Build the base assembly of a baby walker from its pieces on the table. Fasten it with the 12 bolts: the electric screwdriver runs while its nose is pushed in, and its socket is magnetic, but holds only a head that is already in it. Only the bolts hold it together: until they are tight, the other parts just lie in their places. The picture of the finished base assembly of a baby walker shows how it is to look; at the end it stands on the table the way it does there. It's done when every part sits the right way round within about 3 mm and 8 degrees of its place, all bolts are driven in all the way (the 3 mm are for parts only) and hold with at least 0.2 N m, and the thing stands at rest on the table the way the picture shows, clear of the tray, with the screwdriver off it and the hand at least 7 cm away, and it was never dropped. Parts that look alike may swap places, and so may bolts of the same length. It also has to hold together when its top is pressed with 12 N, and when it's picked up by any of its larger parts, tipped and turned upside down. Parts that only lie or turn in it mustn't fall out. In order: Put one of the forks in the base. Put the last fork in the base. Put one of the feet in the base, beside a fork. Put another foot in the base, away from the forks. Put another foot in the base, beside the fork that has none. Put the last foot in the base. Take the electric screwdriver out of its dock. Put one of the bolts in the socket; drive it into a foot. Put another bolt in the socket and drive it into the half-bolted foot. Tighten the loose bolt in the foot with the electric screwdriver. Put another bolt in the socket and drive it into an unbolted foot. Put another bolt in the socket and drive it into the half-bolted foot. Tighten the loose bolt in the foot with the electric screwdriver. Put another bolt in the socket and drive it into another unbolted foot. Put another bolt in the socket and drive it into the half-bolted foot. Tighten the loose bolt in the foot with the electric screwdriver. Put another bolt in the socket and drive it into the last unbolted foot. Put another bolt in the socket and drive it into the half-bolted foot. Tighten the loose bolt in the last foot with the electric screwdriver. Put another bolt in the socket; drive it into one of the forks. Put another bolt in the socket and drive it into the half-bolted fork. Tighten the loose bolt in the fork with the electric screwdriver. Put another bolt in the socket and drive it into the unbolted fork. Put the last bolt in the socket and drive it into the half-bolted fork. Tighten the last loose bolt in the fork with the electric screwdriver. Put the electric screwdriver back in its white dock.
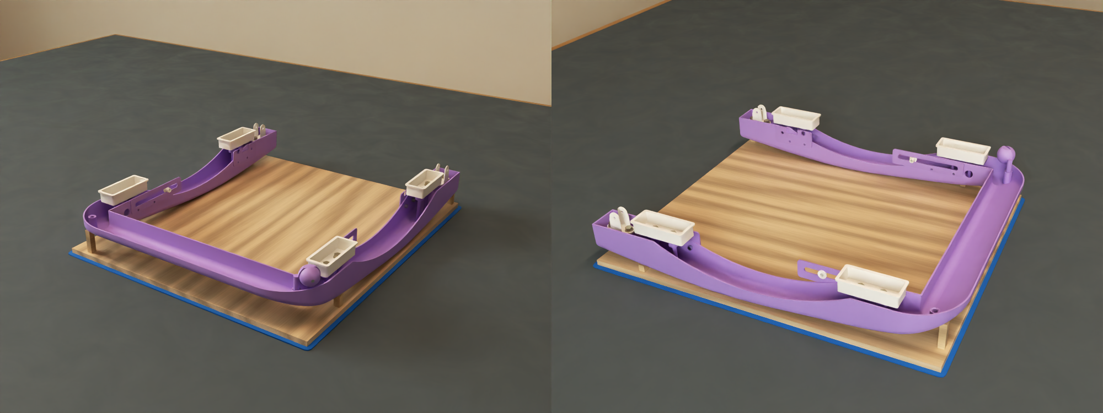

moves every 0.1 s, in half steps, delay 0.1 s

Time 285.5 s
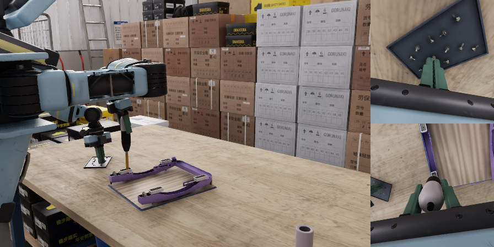C513 R443580574517598512556501417036e473525501 L404629628512599489568500573001e324552623

hold
R501506502
hold
R500506500
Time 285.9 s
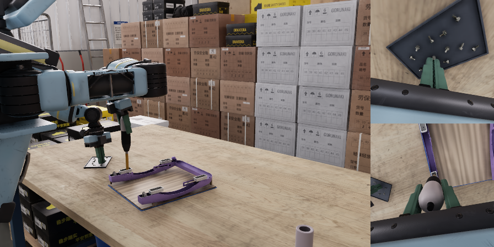C513 R443580574517598512556500417036e473525502 L404629628512599489568500573001e324552623

hold
R500508500500500500500
hold
R500506500
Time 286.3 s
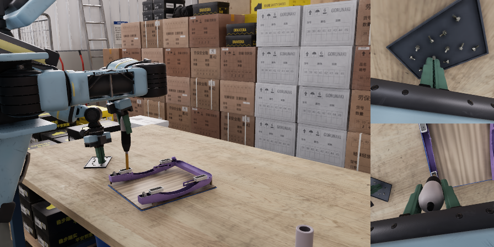C513 R443580574517598512556500417036e473525502 L404629628512599489568500573001e324552623

R502498499
R502494499
Re500492500
hold
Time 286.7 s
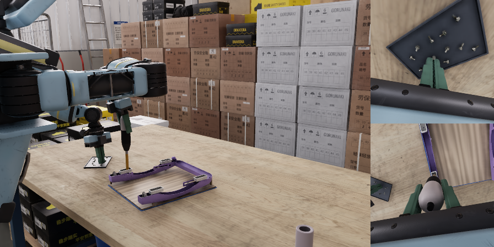C513 R443579574517598512556501417036e473524501 L404629628512599489568500573001e324552623

hold
hold
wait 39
R500494500 L501484497501504497500
R500486500 L505462496504508494500
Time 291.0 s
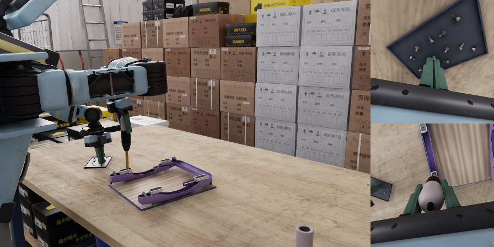C513 R443579574517598512556501417036e473524501 L404628628512599489568500573001e323551623

R501468502500498500500 L513456489510520488500
R500452504500496500500 L522468479517536478500
R496442523500482500500 L527480475522544472500
R494432547500462500500 L529486474523544470500
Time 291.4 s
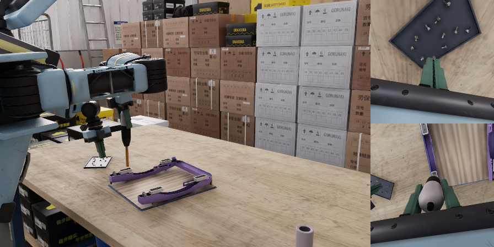C513 R443572575516598512559500419036e472520502 L407620625523597495580484557001e319549624

R491426561500448500500 L529486474523544472500
R490426564502444499500 L530486471526544473500
R491432559502448499500e465466533 L530482471528544472500
R495440555502454499500 L529482474529544474500
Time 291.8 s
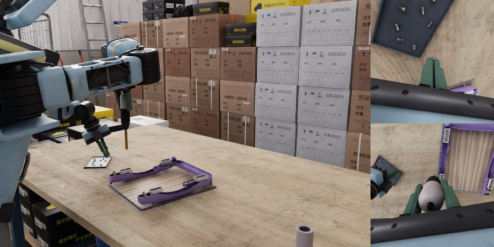C513 R441557588510598518585501447036e465513509 L414617619542591503588458523001e315550624

R496468540502466499500 L529480474531542475500e492498501
R498500522500480500500 L530482471536538476500
R499514509 L530480471538536475500
L527480470538536477500
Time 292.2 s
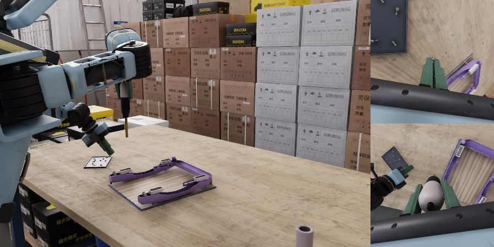C513 R440552595506598520594501466036e461512513 L421613613560580509580442483001e314551623

L525482471541534478500
L528482472543532477500
L528482472545530478500
L528480472548528480500
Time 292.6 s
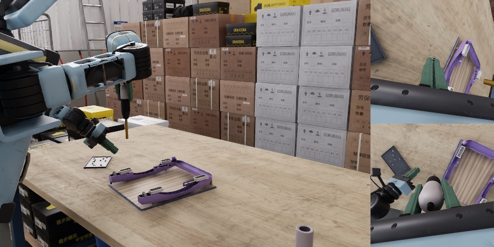C513 R440553596506598520594501466036e461512513 L427609607575565515561442446001e315555622

L526480473549526481500
L526478473549524481500
L526478473550522481500
L525478471553520482500
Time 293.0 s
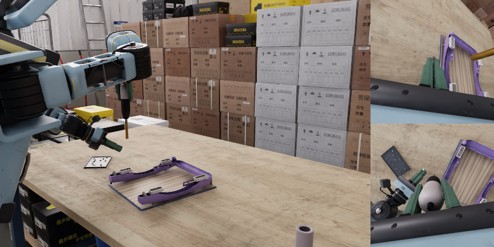C513 R440553596506598520594501466036e461512513 L433604601586548520541461418001e317561620

L525478471551518483500
L522478474547516484500
L517484478539512485500
L513490482528510489500
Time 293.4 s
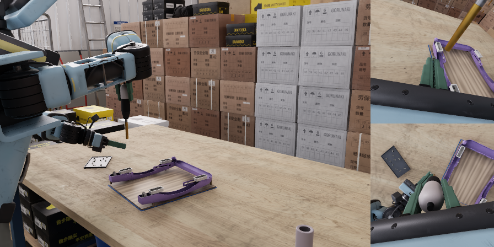C513 R440553596506598520594501466036e461512513 L438600596593529523526491404001e320566617

L509494490517506494500
hold
hold
hold
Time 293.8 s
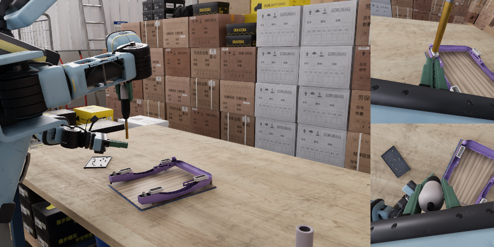C513 R440553596506598520594501466036e461512513 L439599594595523522523500403001e321567617

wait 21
R501504497
R501508497
R501510497
R500508500 L499498498
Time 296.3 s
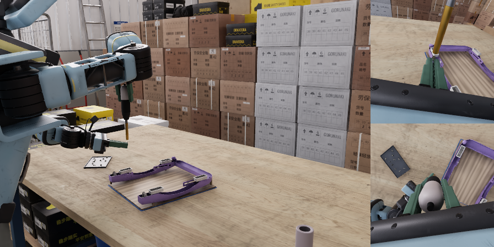C513 R440554595506598520594501466036e462513512 L439599594595523522523500403001e321567617

R498506501
R498504501
hold
R500502500
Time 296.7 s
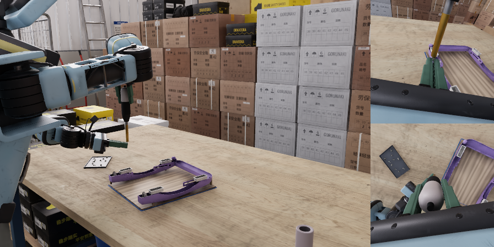C513 R440556595506598520594501466036e462514513 L439599594595523522523500403001e321567617

R497502499
hold
R496500500 L500496500
R496500500
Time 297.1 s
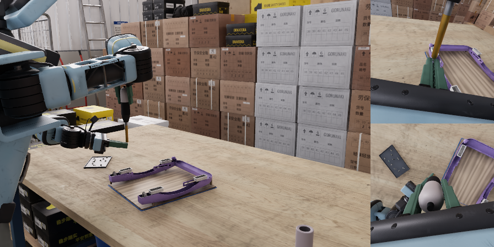C513 R440556595507598519594500466036e462514513 L439599594595523522523500403001e321567617

R496500500
R496500500 L500498500500500500500
L500498500499500509500
R500502500 L497498499496500519500
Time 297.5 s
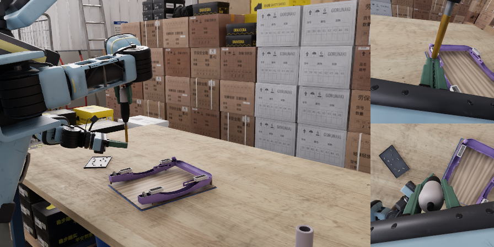C513 R439556595507598520594500466036e462514513 L439599594594524522523500403001e321567617

L497498499495500521500e520458518
R503502501501500502500 L499498498496502519500
L500498500498500511500
hold
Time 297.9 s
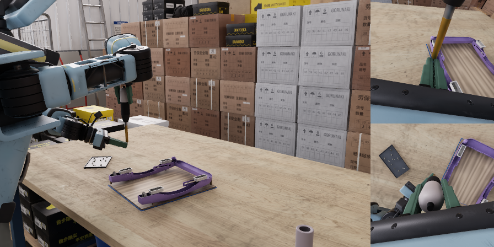C513 R439556595507598519594500466036e462514513 L439599594589540521523500403001e325558620

hold
hold
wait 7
R500498500502516499500
R504498499502548499500
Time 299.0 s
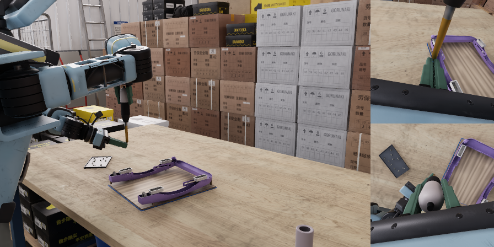C513 R439556595507598519594500465036e462514513 L439599594589540521523500403001e325558620

R505496496502572499500e485486510
R505498496500582500500
R503498497500584500500
R503502497500584500500e477494519 L497504499
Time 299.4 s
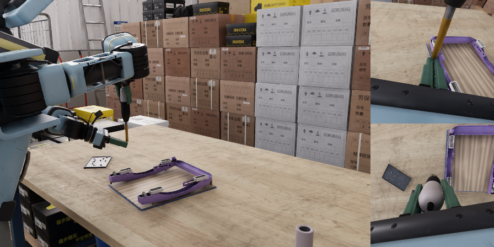C513 R440556595516598513562500422036e457512516 L439598593590539521523500403001e325558620

R502496495502582499500
R500496496502582499500
R501490497501568497500
R501500497501534497500
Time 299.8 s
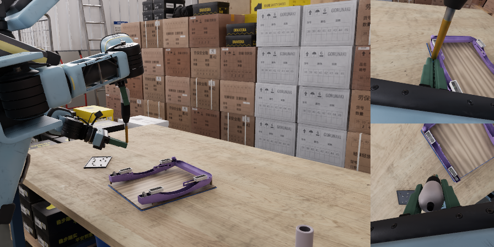C513 R441556594520598501506500400036e452512520 L439598593590539521523500403001e325559621

hold
hold
hold
hold
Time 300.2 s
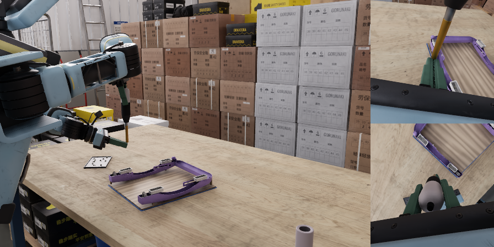C513 R441556593520598500498501400036e452512520 L439599593590539521523500403001e325559621

hold
hold
hold
hold
